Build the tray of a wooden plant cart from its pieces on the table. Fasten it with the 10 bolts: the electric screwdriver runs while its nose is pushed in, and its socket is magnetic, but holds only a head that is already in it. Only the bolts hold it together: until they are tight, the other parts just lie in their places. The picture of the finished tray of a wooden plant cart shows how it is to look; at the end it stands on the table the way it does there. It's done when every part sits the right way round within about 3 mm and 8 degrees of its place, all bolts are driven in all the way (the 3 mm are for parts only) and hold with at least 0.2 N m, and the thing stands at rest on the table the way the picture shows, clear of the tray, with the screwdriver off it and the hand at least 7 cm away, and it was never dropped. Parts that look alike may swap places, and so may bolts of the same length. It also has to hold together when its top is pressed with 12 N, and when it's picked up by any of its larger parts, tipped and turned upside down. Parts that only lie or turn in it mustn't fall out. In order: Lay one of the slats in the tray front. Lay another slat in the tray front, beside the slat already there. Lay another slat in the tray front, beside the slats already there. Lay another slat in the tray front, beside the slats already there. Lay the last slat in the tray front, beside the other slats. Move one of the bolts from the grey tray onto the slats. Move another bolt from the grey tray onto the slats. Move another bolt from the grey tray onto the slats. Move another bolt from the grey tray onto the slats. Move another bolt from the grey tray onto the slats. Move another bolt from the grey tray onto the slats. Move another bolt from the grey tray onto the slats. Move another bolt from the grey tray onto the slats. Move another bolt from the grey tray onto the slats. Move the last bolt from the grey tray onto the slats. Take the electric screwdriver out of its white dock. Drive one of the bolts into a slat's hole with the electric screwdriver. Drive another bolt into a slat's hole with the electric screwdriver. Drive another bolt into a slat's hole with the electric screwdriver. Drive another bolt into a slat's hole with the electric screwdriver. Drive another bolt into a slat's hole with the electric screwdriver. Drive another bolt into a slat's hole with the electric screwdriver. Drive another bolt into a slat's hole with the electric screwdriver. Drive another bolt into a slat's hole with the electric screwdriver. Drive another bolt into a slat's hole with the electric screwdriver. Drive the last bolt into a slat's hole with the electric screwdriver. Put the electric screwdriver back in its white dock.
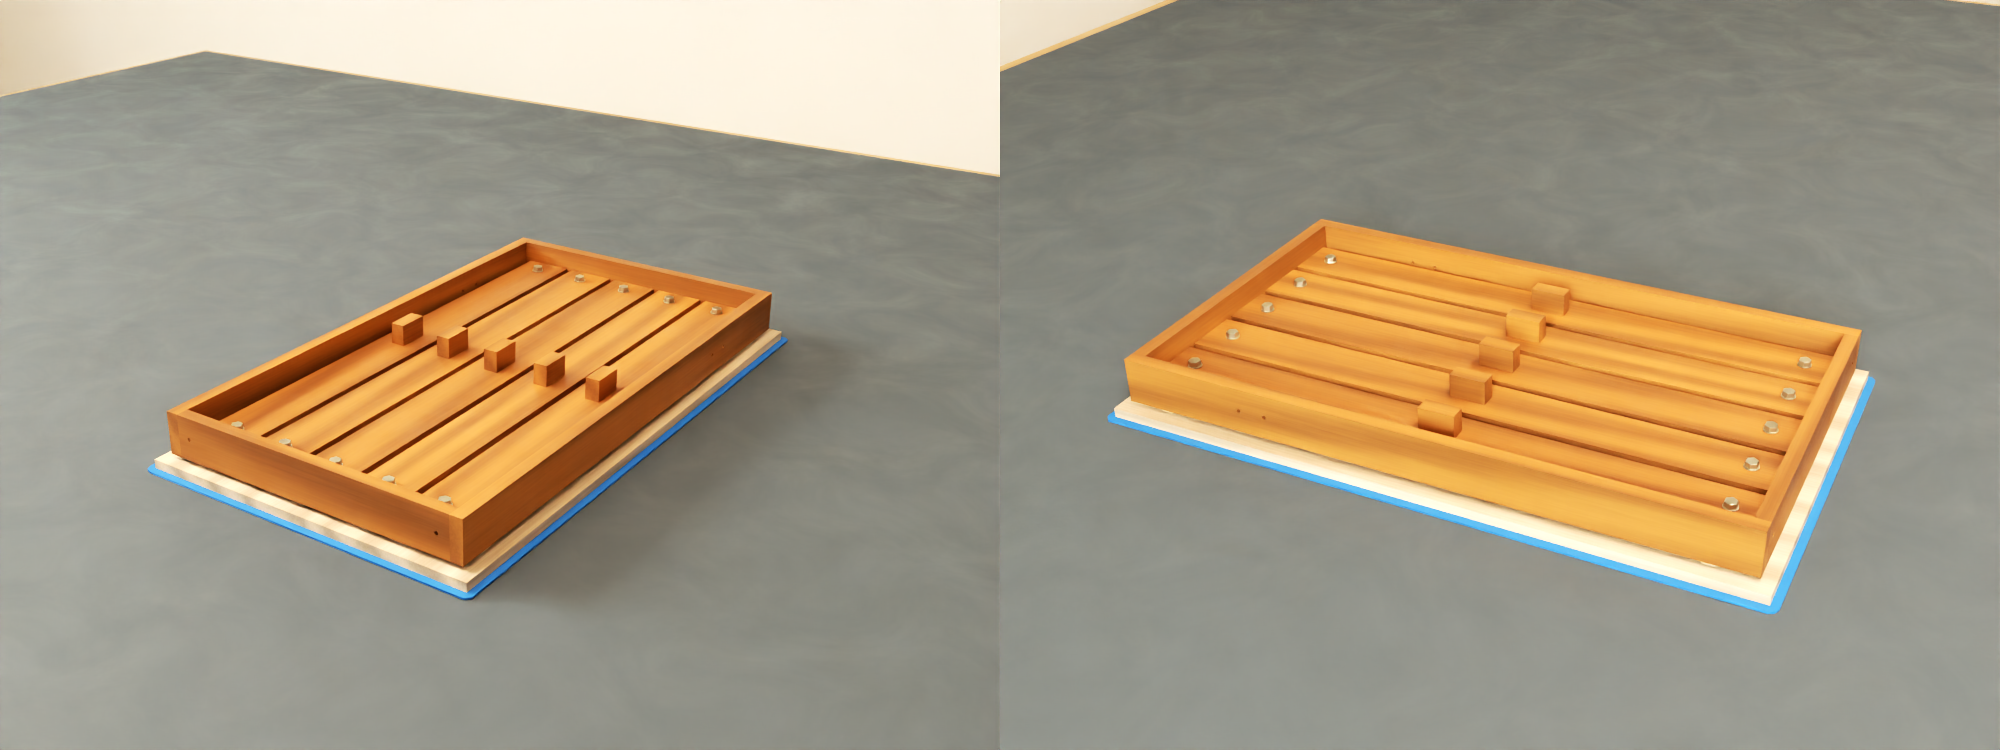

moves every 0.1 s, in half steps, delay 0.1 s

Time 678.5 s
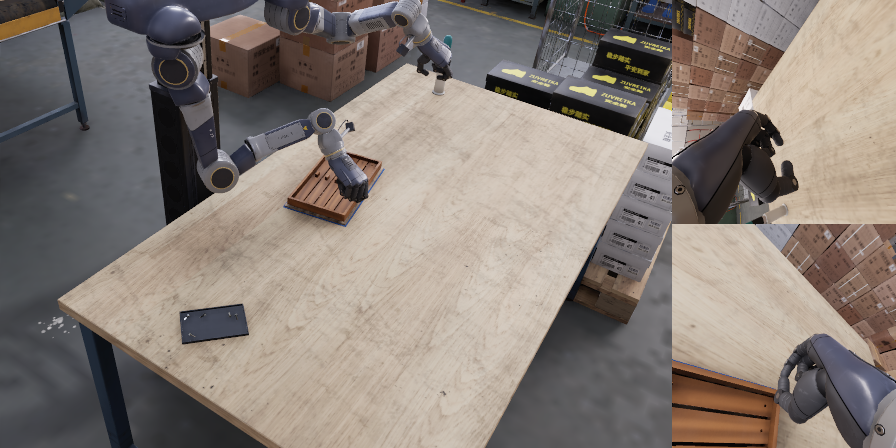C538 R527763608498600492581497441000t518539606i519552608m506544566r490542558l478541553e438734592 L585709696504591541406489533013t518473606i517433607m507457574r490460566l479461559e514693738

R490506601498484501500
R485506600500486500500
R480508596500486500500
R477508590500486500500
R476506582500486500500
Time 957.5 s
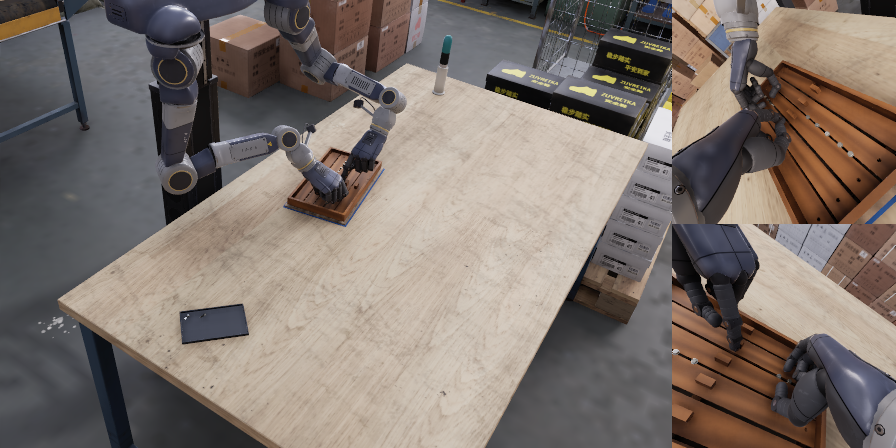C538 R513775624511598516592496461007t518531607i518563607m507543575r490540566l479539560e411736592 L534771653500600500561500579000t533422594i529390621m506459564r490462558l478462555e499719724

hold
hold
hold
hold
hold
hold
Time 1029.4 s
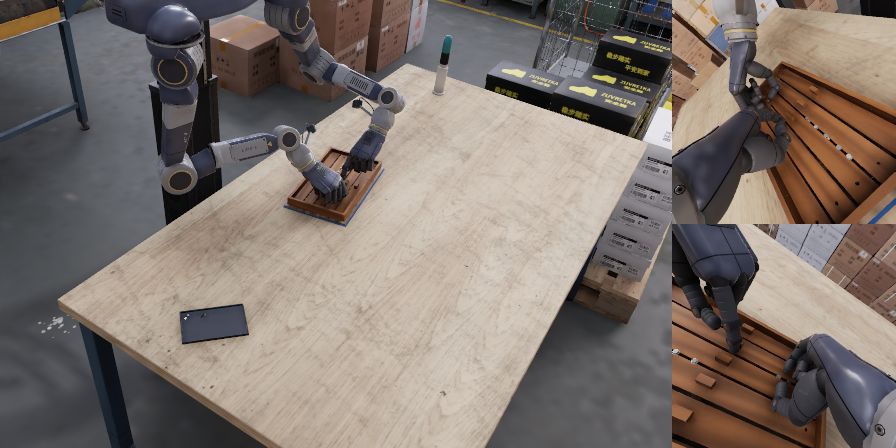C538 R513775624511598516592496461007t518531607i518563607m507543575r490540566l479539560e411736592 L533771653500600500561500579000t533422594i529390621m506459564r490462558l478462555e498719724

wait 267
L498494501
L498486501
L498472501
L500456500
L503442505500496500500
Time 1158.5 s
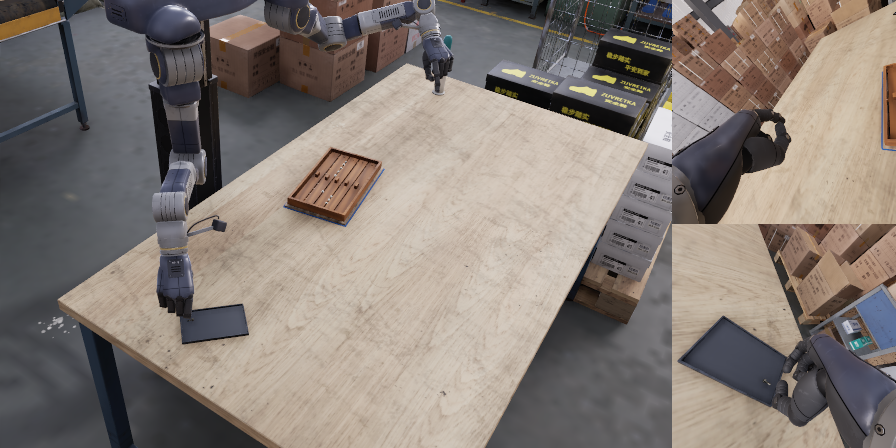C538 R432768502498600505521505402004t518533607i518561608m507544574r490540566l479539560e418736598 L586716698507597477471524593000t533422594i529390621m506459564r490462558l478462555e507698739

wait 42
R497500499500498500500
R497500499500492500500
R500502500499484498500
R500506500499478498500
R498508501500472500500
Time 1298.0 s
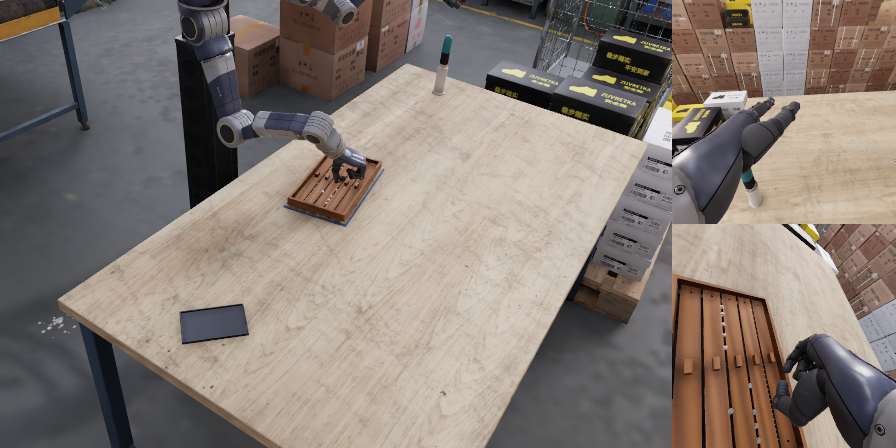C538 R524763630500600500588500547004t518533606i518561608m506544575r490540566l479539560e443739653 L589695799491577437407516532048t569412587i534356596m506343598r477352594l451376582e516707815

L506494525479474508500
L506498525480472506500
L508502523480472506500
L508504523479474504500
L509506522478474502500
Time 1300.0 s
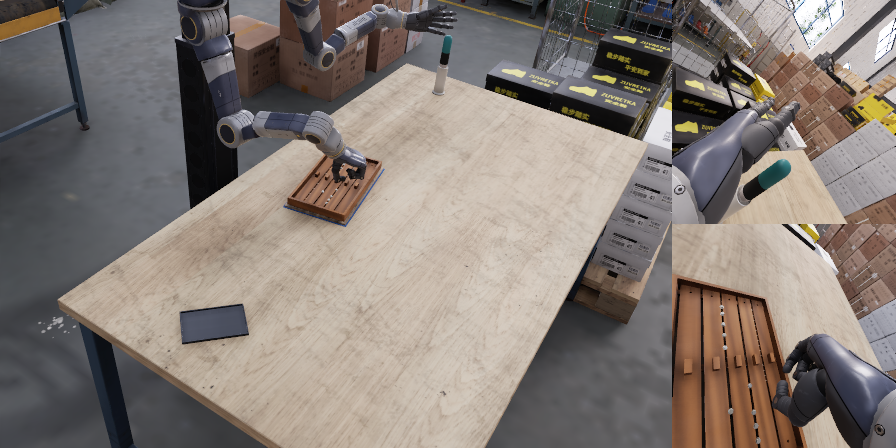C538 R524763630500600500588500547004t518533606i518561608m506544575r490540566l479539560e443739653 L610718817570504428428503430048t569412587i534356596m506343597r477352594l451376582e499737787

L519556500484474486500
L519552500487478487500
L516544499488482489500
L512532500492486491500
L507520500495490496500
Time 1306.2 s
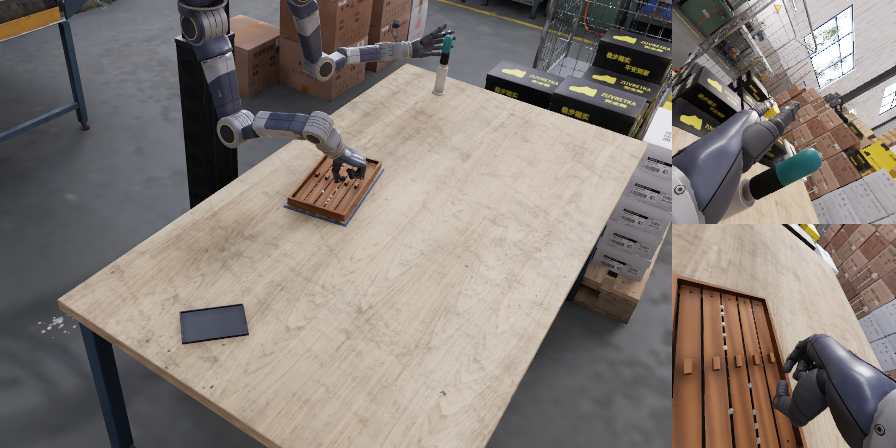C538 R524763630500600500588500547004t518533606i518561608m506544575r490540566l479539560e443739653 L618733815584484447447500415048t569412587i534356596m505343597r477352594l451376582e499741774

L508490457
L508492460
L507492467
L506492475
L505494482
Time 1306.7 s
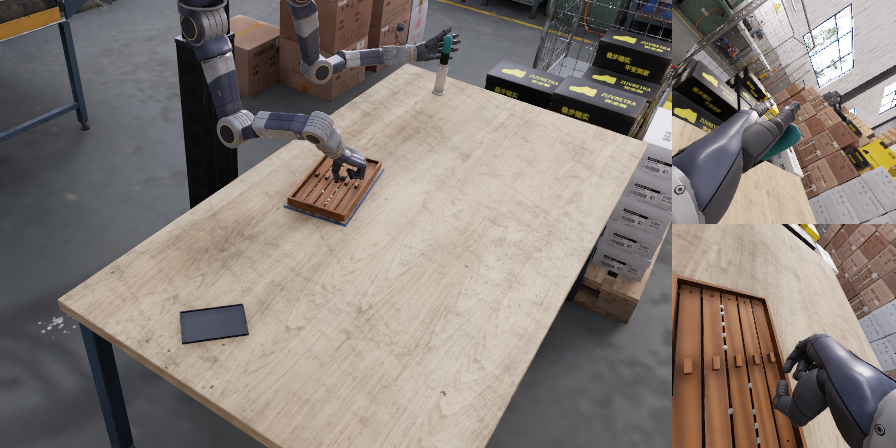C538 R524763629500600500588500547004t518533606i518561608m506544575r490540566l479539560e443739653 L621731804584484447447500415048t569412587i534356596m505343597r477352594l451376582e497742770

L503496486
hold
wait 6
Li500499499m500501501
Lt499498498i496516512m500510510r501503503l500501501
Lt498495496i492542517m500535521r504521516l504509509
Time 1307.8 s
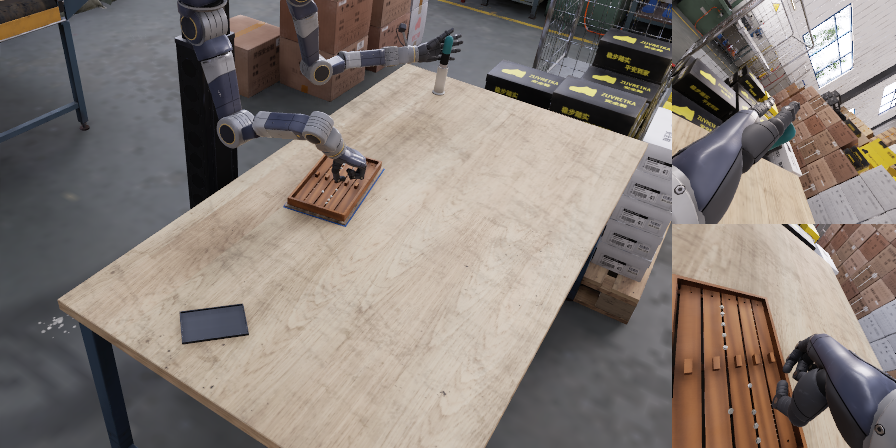C538 R524763630500600500588500547004t518533606i518561608m506544575r490540566l479539560e443739653 L622731801584484447447500415048t569412587i534356596m505343598r477352594l451376582e497742769

Lt496494496i491555510m499556516r507548520l511529517
Lt496495496i493543498m499559502r508552510l515546511
Lt497496497i497522494m500538493r506544498l513543500
Lr503523494
Li500504497m500505498l503511494
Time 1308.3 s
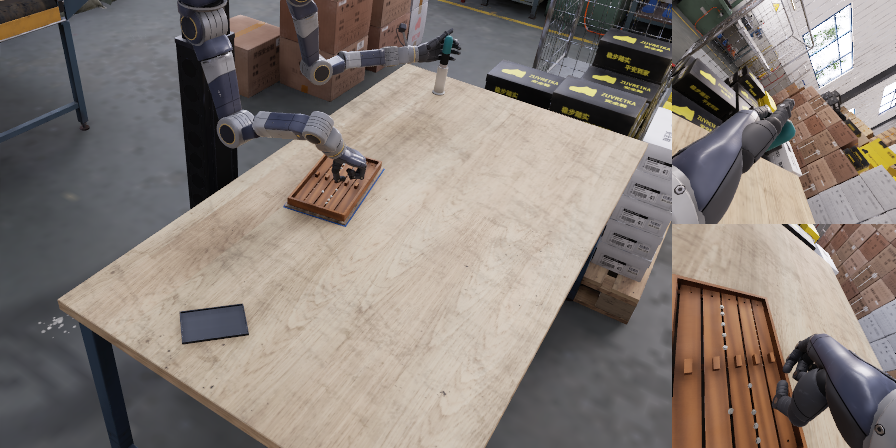C538 R524763630500600500588500547004t518533606i518561608m506544575r490540566l479539560e443739653 L622731801584484447447500415000t565405581i523415608m505411613r486409611l466421596e497742769

Lt500500499r500505497l501506496
Ll501505497
Lr500502498
Li499511494m500512494r501512493l500502499
Li499513493m500514492r501514492l500500501
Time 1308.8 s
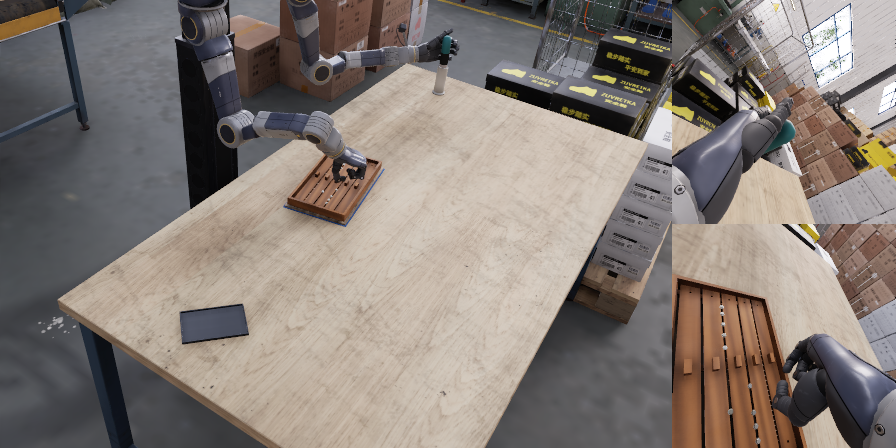C538 R524763630500600500588500547004t518533606i518561608m506544575r490540566l479539560e443739653 L622731802584484447447501415000t564404580i523419605m505416611r487421606l469432590e497742769

Li500513493m500514492r501513492
Li500511491m500512490r500511491
Li500501500m500511490r500510490
Li500499501m500509489r500509490
L497498499498500501500m500507489r500499501
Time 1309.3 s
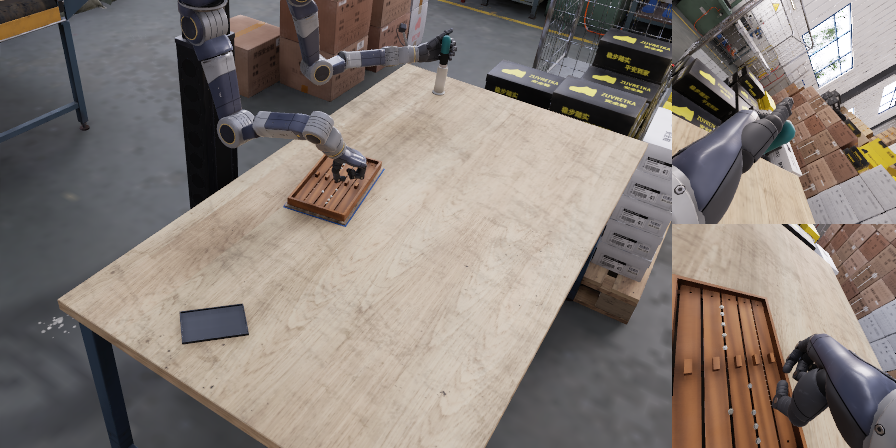C538 R524763630500600500588500547004t518533606i518561608m506544575r490540566l479539560e443739653 L622731802583484447447500415000t565405580i523435596m505437597r488441593l468432591e497742769

L498498501i500502498m500501499r500501499l501505496
L500498500497498502500m501501498r500501498
L501498502i500503497m501502498r500502498l501505496
L504498502494500502500i500504497r500502497l500504498
L504496502i500504496m500503496r500502497l500504498
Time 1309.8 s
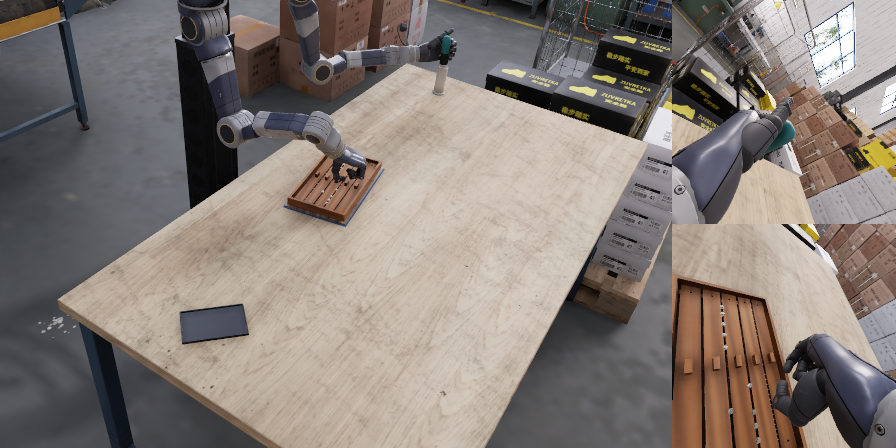C538 R524763630500600500588500547004t518533606i518561608m506544575r490540566l479539560e443739653 L623731802584484448447499415000t565405579i523435596m505441593r488444591l469435588e498742770

L504498502497500502500r500502497l500504498
L504498500497500502500i500503497r500502497
L503498501m500502497
L502498499497500499500m500502497r500502498
L499498498i500502497r501501498
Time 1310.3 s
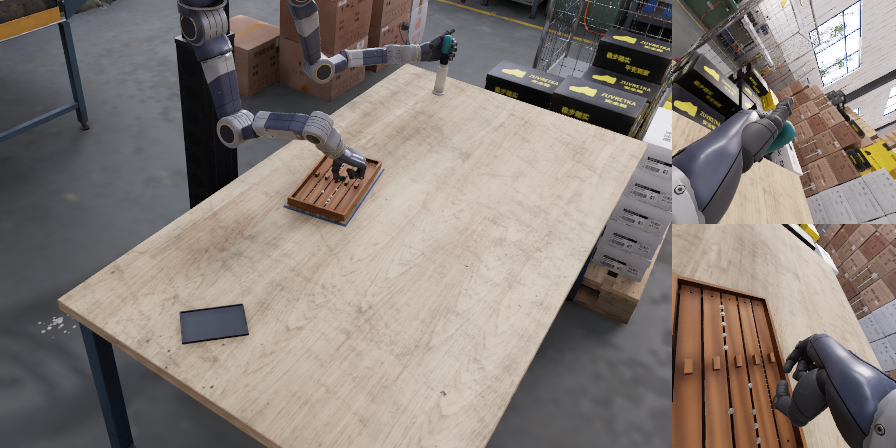C538 R524763630500600500588500547004t518533606i518561608m506544575r490540566l479539560e443739653 L624731803584484448447495415000t566405579i523439594m505444592r488447588l469439586e499742771

Li500502497m500502497r501501498
Lr500501497
Li500502497m500502497
Lr500502498
Li500502497m500502496
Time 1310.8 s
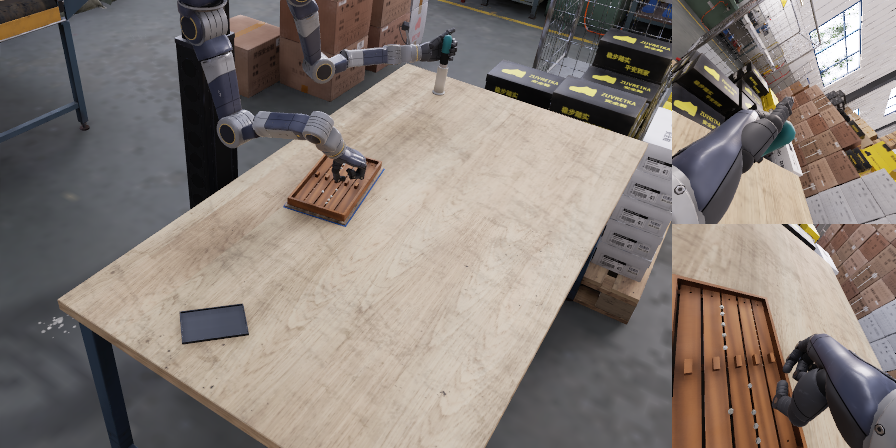C538 R524763630500600500588500547004t518533606i518561608m506544575r490540566l479539560e443739653 L624731803584484448447495415000t566405579i523440593m505446591r488448587l469439586e499742771

Lr500502498
Li499502497
Lm500502496r500501497
Li500502497r500501497
hold
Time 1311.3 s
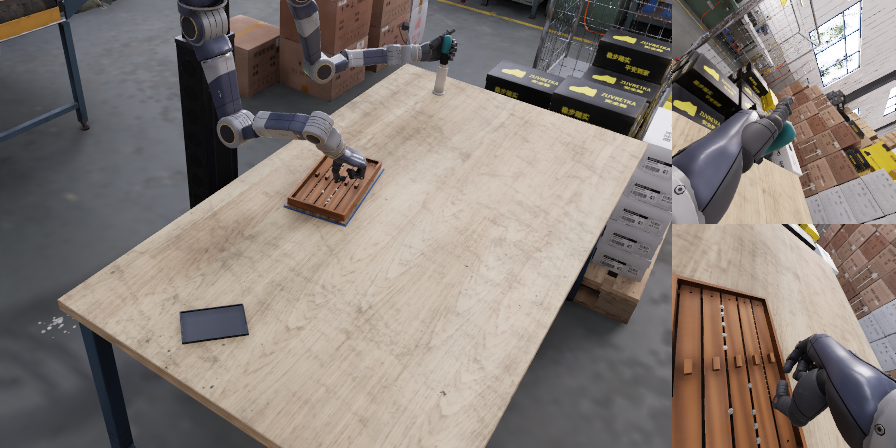C538 R524763630500600500588500547004t518533606i518561608m506544575r490540566l479539560e443739653 L625731803584484448447495415000t566405579i522441593m505448590r488450587l469440586e499742771

Li500502497m500502496r500501498
Lr500501498
Li500502497
Lr500501498l500501499
Li500502497
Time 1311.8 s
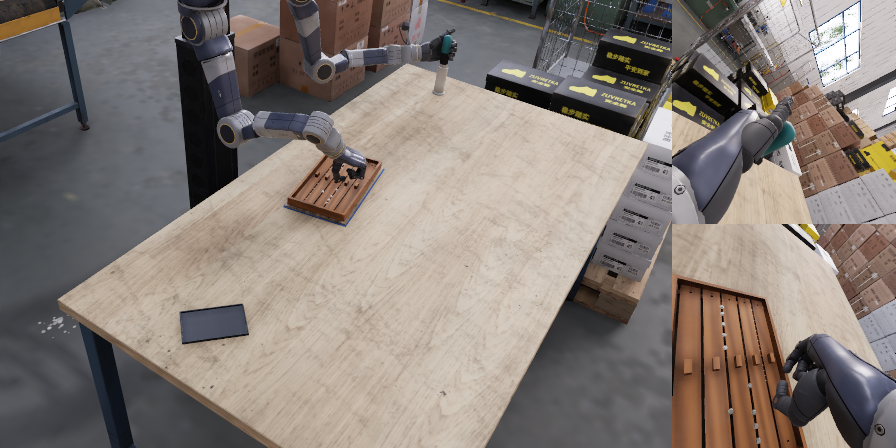C538 R524763630500600500588500547004t518533606i518561608m506544575r490540566l479539560e443739653 L625730803584483448447495416000t566404579i522442592m505449589r488451586l469440585e499742771

Li500502497m500502496r500501497
hold
Li500502497r500501497
Li500502497r500501498
hold
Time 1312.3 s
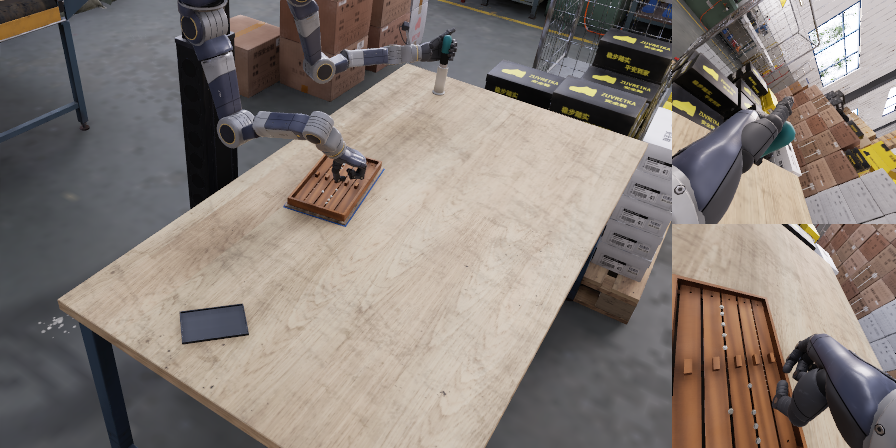C538 R524763630500600500588500547004t518533606i518561608m506544575r490540566l479539560e443739653 L625730803584483448447495416000t566404579i522444592m505450589r488452585l469440585e499742771

Li500502497r500501498
Lm500501496
Lr500501497
Li501502497m500501496
Lr500501497
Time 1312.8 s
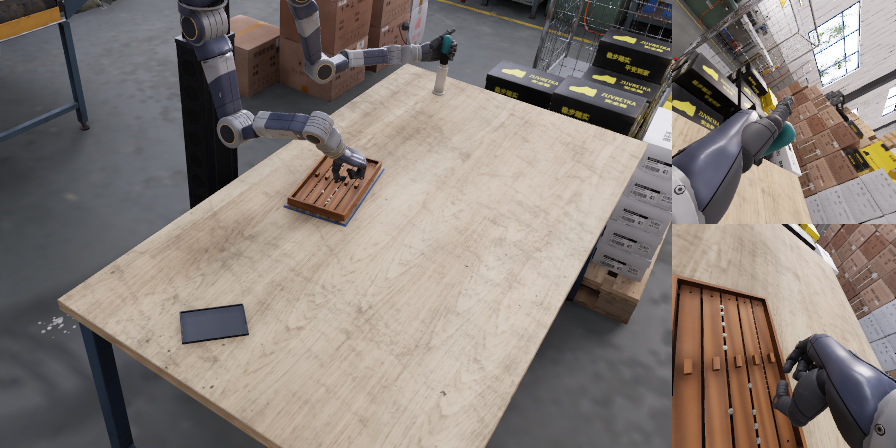C538 R524763630500600500588500547004t518533606i518561608m506544575r490540566l479539560e443739653 L625730803584483448447495416000t566404579i521445592m505451589r488453585l469440585e499742771

Lm500501496
hold
Li499502496m500501496r500501497
hold
Lm500501496
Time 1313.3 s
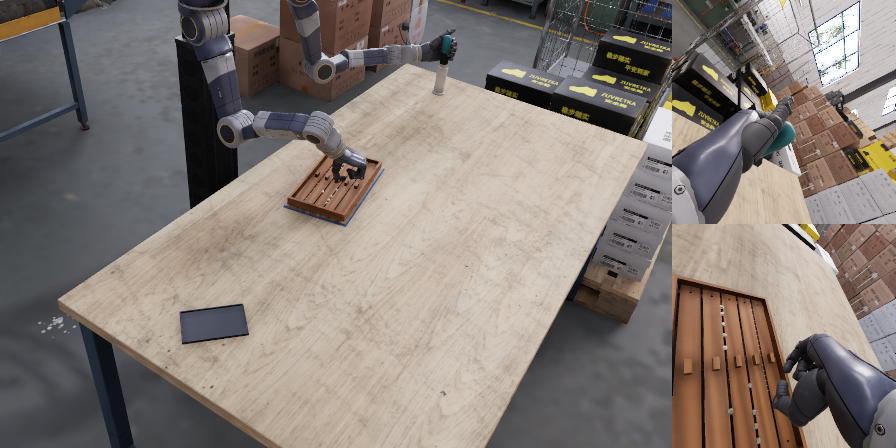C538 R524763630500600500588500547004t518533606i518561608m506544575r490540566l479539560e443739653 L625730803584483448447495416000t566404578i522445592m505452588r488454584l469440585e499742771

Lm500501496r500501497
Lm500501496
Li501502497
Lm500501496r500501497
hold
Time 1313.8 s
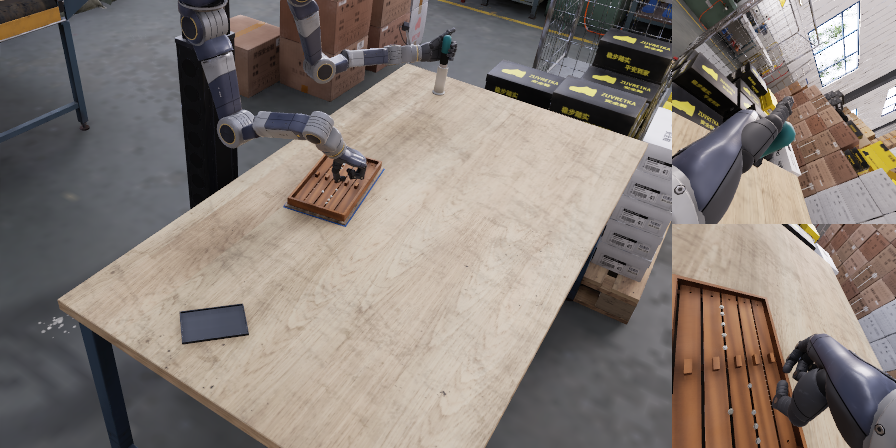C538 R524763630500600500588500547004t518533606i518561608m506544575r490540566l479539560e443739653 L625730803584483448446495416000t566404578i522446591m505453588r488455584l469440585e500742771

Li500502496
Lm500501496r500501497
hold
Ll500501499
Lm500501495
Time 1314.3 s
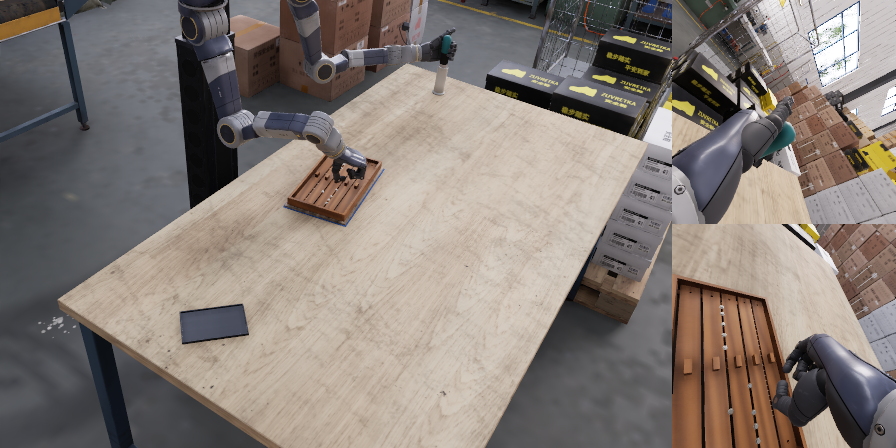C538 R524763630500600500588500547004t518533606i518561608m506544575r490540566l479539560e443739653 L625730803584483448446496416000t566404578i521447591m505454587r489455583l469440585e500742771

Lr500501497
hold
Li500502496
hold
Lr500501497
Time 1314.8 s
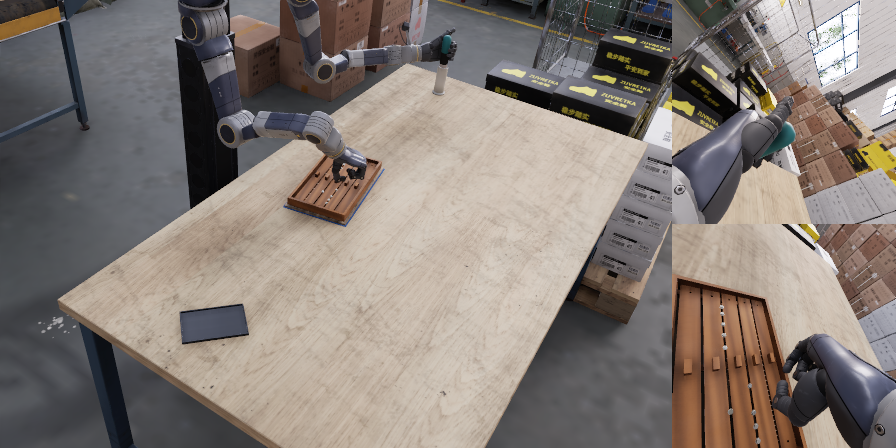C538 R524763630500600500588500547004t518533606i518561608m506544575r490540566l479539560e443739653 L625730803583483448446496416000t566404578i522448591m505454587r489456583l469440584e500742771

Li500502496
Lm500501495
hold
hold
Lr500501497
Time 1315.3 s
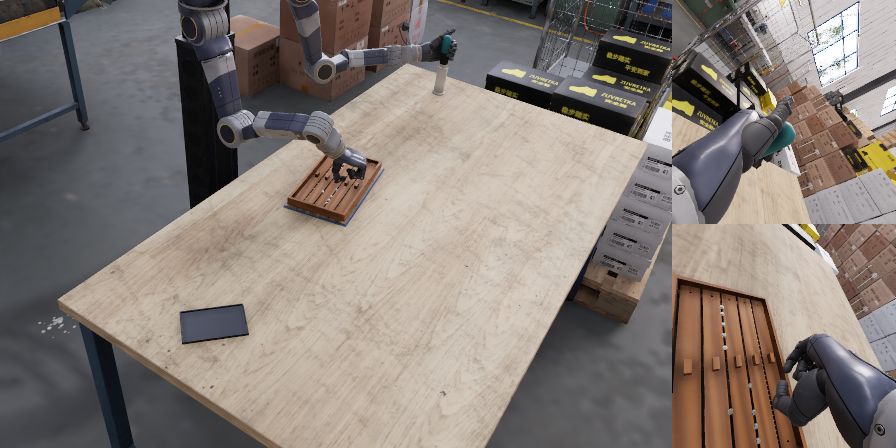C538 R524763630500600500588500547004t518533606i518561608m506544575r490540566l479539560e443739653 L625730803583482448446496416000t566404578i522448591m505455586r489456582l469440584e500742771

hold
Li500502496
hold
Ll501501499
L496494498
L497486499m500501495
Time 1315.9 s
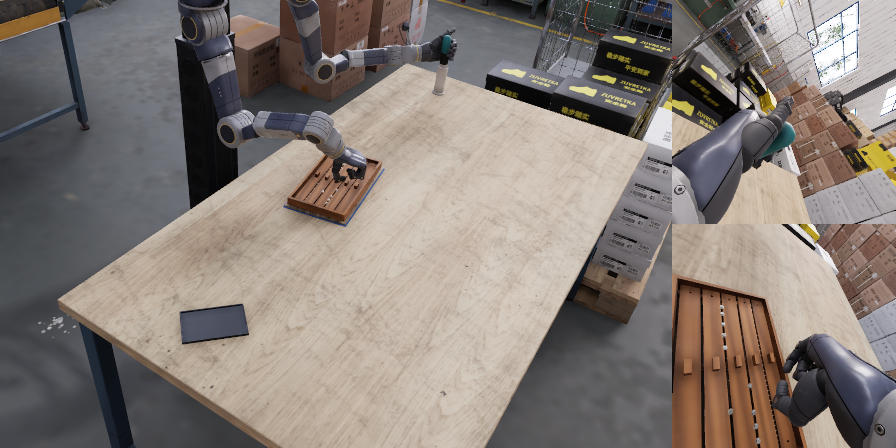C538 R524763630500600500588500547004t518533606i518561608m506544575r490540566l479539560e443739653 L625730803583482448446496416000t566404578i522449591m505455586r489457582l469440584e500742771

L497478499
L500472500r500501497l500501499e496498517
L501464502i500502496m500501495
L502452503
L501440502r500501497l500501499
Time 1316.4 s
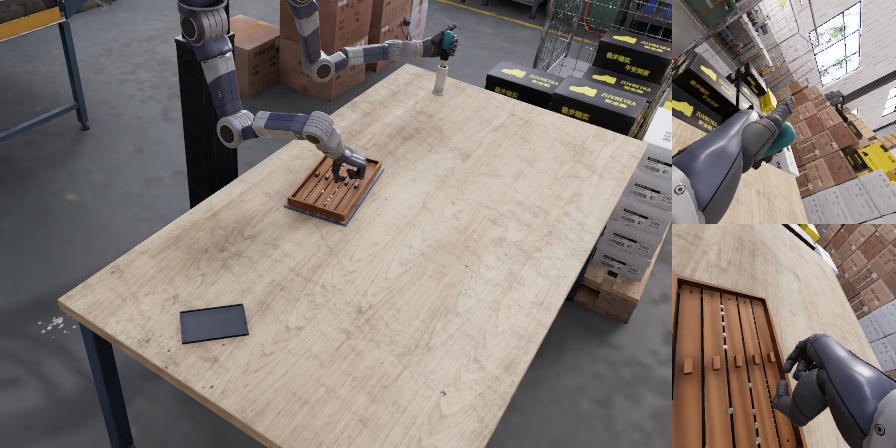C538 R524763629500600500588500547004t518533606i518561608m506544575r490540566l479539560e443739653 L625725803584483448447494416000t566404578i522450590m505456585r489458581l470441582e499741773

L498432501502500499500i500502495
L497430499m500501495
L500428500501500497500r500501497l500501499
L501430502
L500430500501500497500
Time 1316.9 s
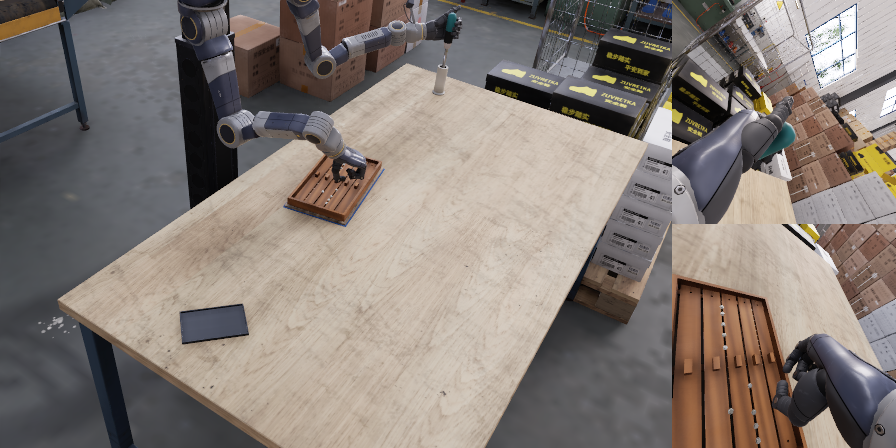C538 R524763630500600500588500547004t518533606i518561608m506544575r490540566l479539560e443739653 L626708803584482448447496416000t566404578i522451590m505458585r489459580l470442582e501740778

L494434487501504497500m500500495r500501497l500501499
L485442465500514500500
L477450446500522500500
L472458433500526500500i500502495m500500495l500501499
L467464426500528500500r500501497
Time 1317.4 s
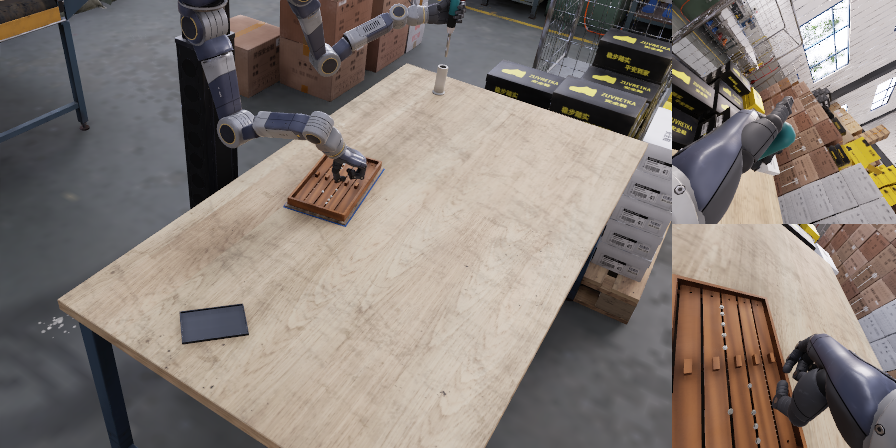C538 R524763630500600500588500547004t518533606i518561608m506544575r490540566l479539560e443739653 L624692797578481441439496421000t566404578i522452590m505458584r489460579l470442581e504738779

L465468425502528499500
L463470426502528499500m500500495l500501499
L463474426502528499500e490502504
L460476426500528500500m500500495r500501497
L457478428500528500500l500501499
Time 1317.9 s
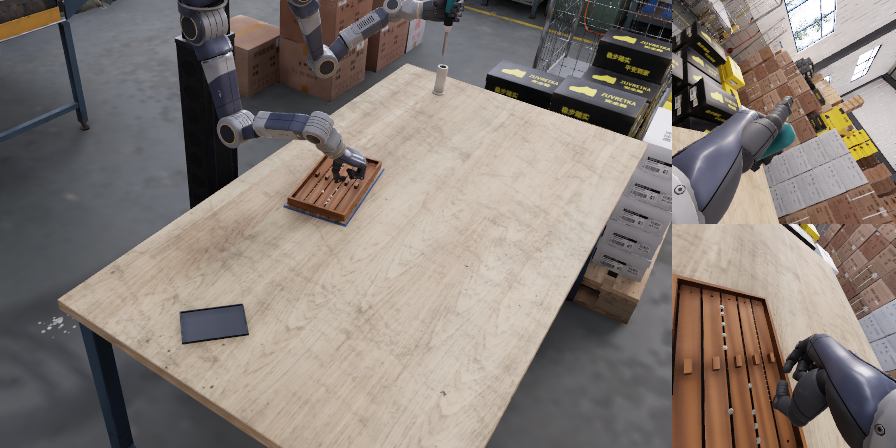C538 R524763630500600500588500547004t518533606i518561608m506544575r490540566l479539560e443739653 L614684775560481423421497439000t566404578i521453589m505459584r489461578l470443580e502739779

L454482427502526499500m500500495
L454484427502526499500i500501495
L454486427502526499500m500500495
L452488428502526499500
L451490429501526502500i500501495
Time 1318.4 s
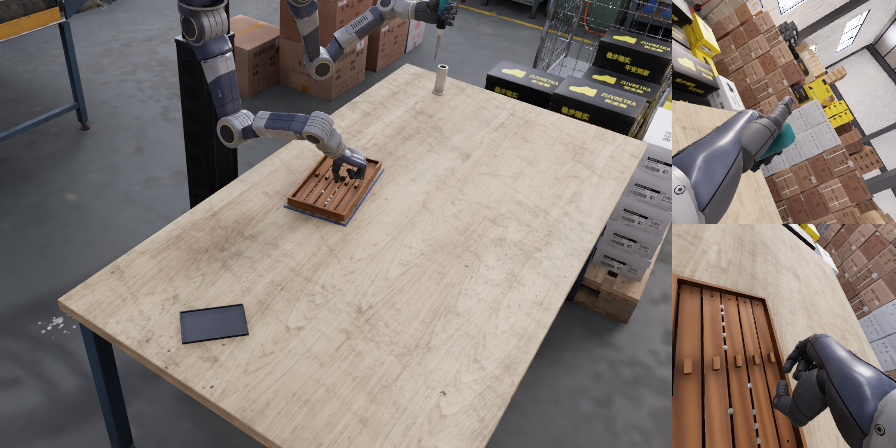C538 R524763630500600500588500547004t518533606i518561608m506544575r490540566l479539560e443739653 L602680755540480410408497460000t566404578i521453589m505460583r489462578l470444580e499741776

L450494428501524502500m500500495r500501497l500501499
L448496426502524499500
L447498427502526499500e484506494
L446500430502526499500i500501495m500500495
L447504432500524500500
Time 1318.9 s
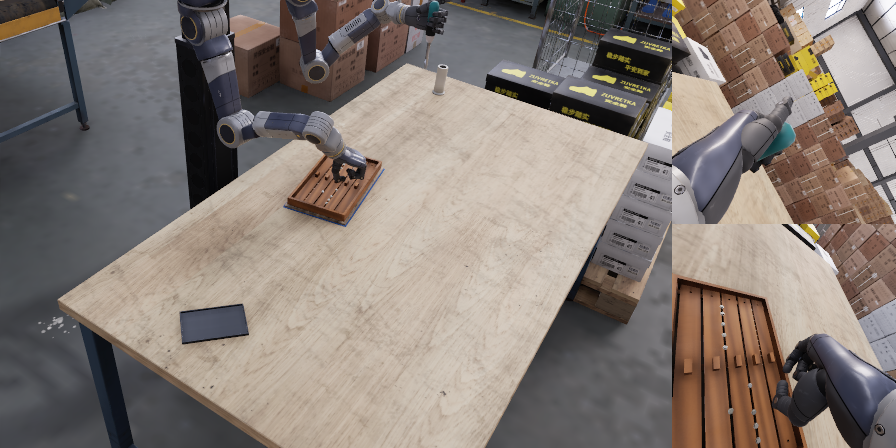C538 R524763629500600500588500547004t518533606i518561608m506544575r490540566l479539560e443738653 L588679735518481404402497482000t565404578i521453589m505460583r489462577l470444580e495742773

L446506430500524500500
L446508433502524499500i500501495m500500494r500501497
L444510434502524499500
L442512435502524499500
L443516437500524500500
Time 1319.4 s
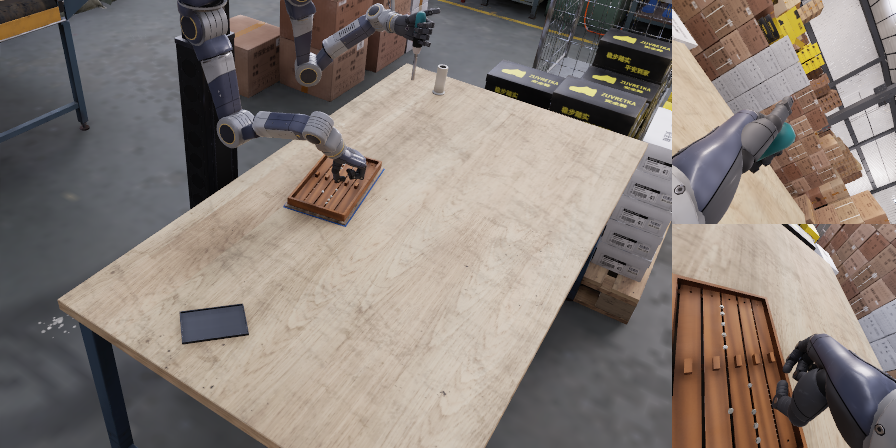C538 R524763629500600500588500547004t518533606i518561608m506544575r490540566l479539560e443738653 L572682716496481402400497505000t565404578i521454589m505461582r489463577l470445580e489744769

L443516437500524500500
L442518438502524499500i500501495
L440522439502524499500r500501497
L441526440502524499500
L442528442502524499500
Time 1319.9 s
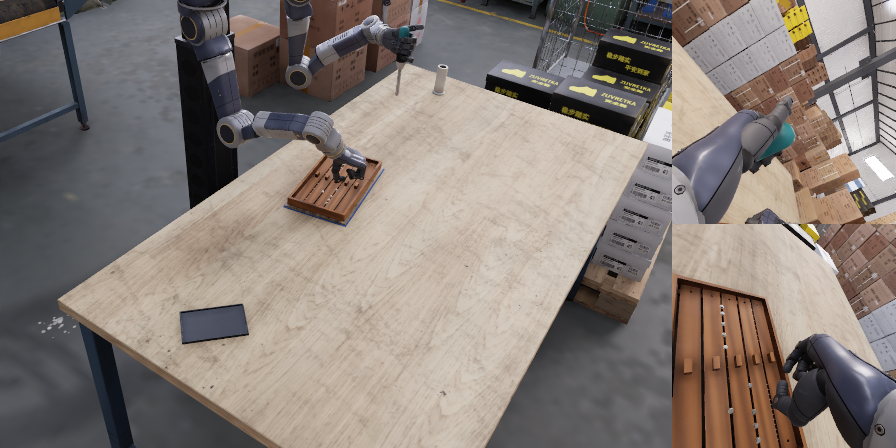C538 R524763629500600500588500547004t518533606i518561608m506544575r490540566l479539560e443738653 L556687699474480405404497527000t565404578i521454589m505461582r489463577l470445579e482745765

L443532444500524500500i500501494
L441534445500524500500m500500494
L442536446502524499500r500500497
L442540449502524499500
L442542454502524499500
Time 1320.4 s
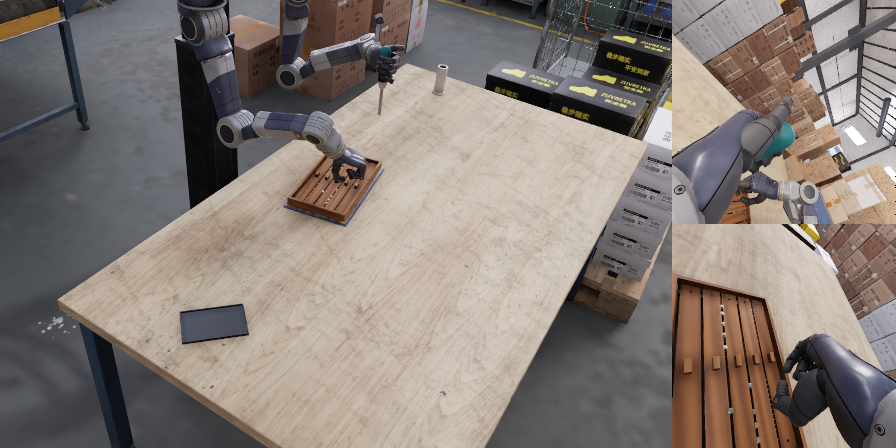C538 R524763629500600500588500547004t518533606i518561608m506544575r490540566l479539560e443738653 L540697683453480414412497548000t565404578i521455588m505461582r489464576l470445579e476745764

L442544454502524499500
L443548455499524498500
L443554458500524500500
L447554460502522499500
L451550464502520499500
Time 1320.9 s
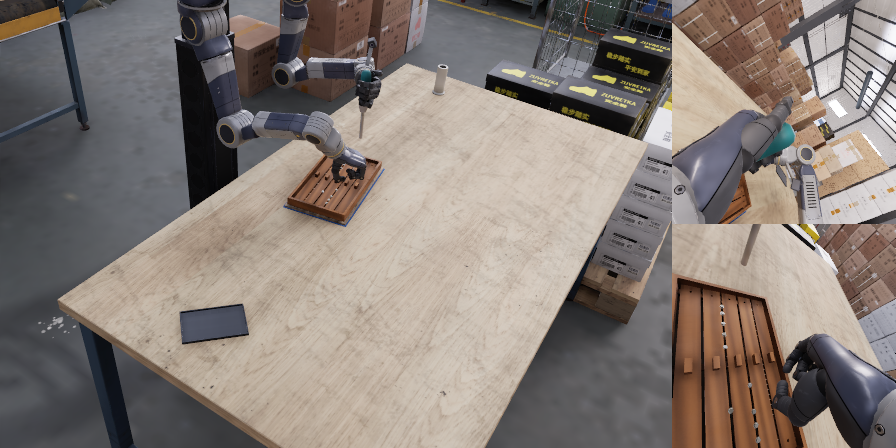C538 R524763629500600500588500547004t518533606i518561608m506544575r490540566l479539560e443738653 L524710671435480427426497567000t565404578i521455588m505462581r489464576l470445579e474745764

L461540472502518499500
L470528483502514499500
L482516490
L492506498501502497500
hold
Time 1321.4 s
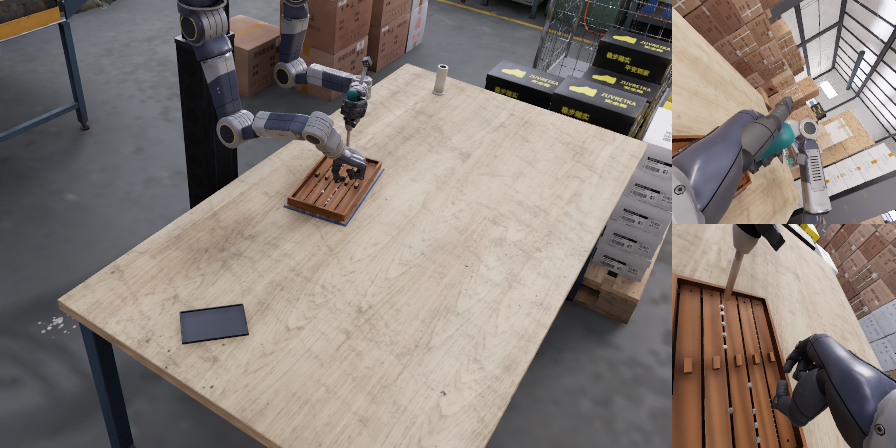C538 R524763629500600500588500547004t518533606i518561608m506544575r490540566l479539560e443738653 L514720664425480437436497577000t565404578i521455588m505462581r489464576l470445579e475745764

hold
hold
hold
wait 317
L498504501
L501512502501500502500
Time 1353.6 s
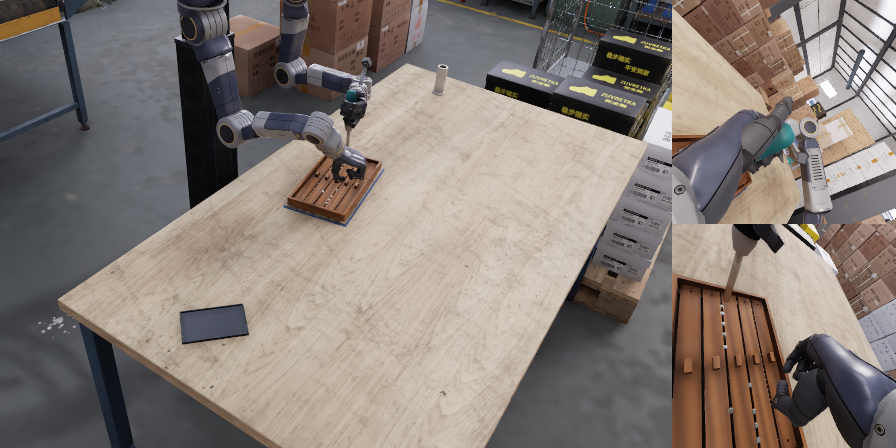C538 R524763629500600500588500547004t518533606i518561608m506544575r490540566l479539560e443738653 L514721664425481437436497577000t565404578i521455588m505462581r489464576l470445579e476745764

L502514503
L502512503
L500508504502500499500
L499502503
hold
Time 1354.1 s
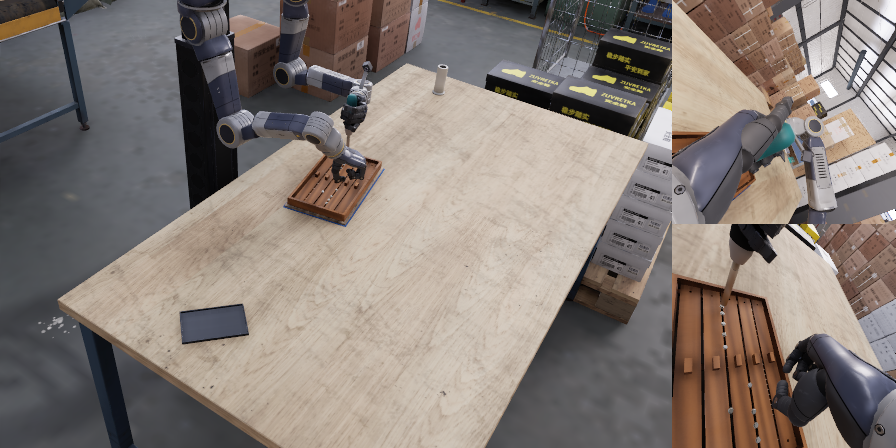C538 R524763629500600500588500547004t518533606i518561608m506544575r490540566l479539560e443738653 L515724665425480437436496577000t565404578i521455588m505462581r489464576l470445579e475745764

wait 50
L497502502
L497506502
L497506502
L497504502
L497504499
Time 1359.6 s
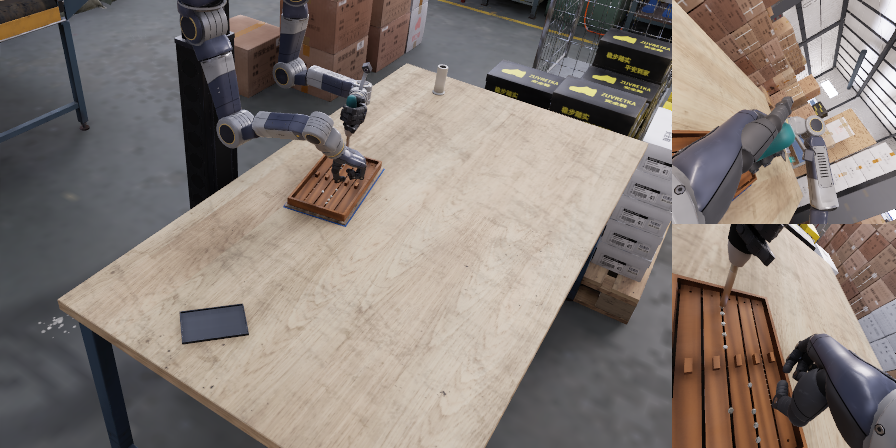C538 R524763629500600500588500547004t518533606i518561608m506544575r490540566l479539560e443738653 L514725665425480437436496577000t565404578i521455588m505462581r489464576l470445579e475745764

L497504499
L496504500
L496504500
L497506499
hold
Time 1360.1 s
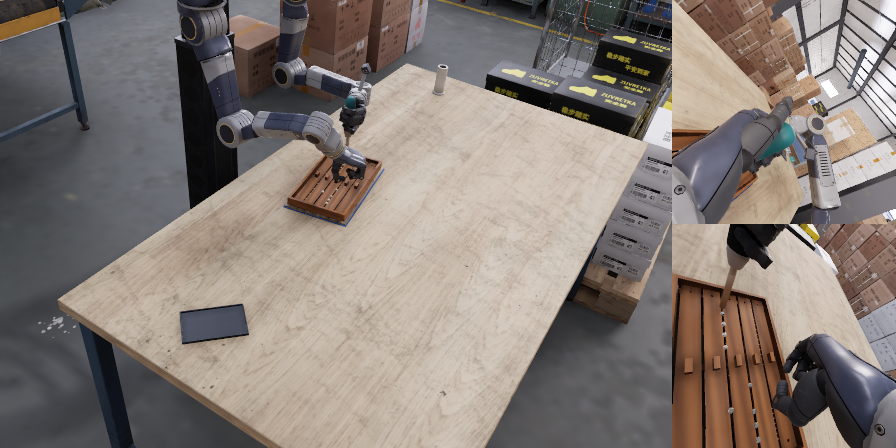C538 R524763629500600500588500547004t518533606i518561608m506544575r490540566l479539560e443738653 L514726665425481437436496577000t565404578i521455588m505462581r489464576l470445579e474745764

Ll500501499
hold
hold
L498504501499500503500
hold
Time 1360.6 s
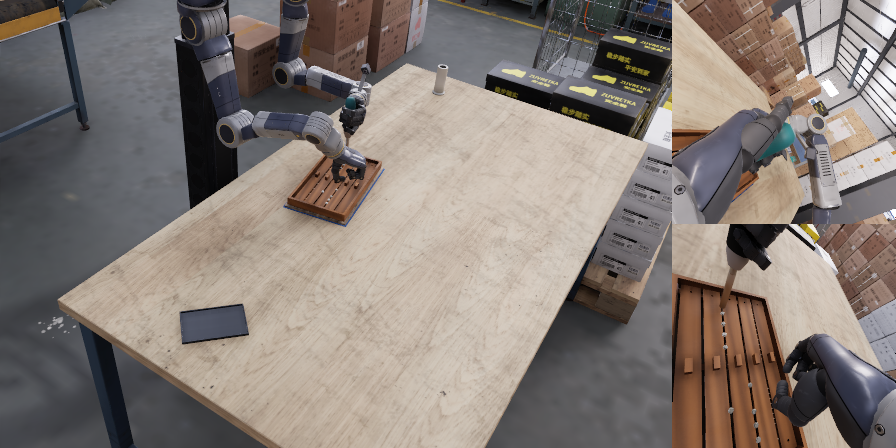C538 R524763629500600500588500547004t518533606i518561608m506544575r490540566l479539560e443738653 L514726664425481437436496577000t565404578i521455588m505462581r489464576l470445579e475745764

hold
hold
hold
hold
hold
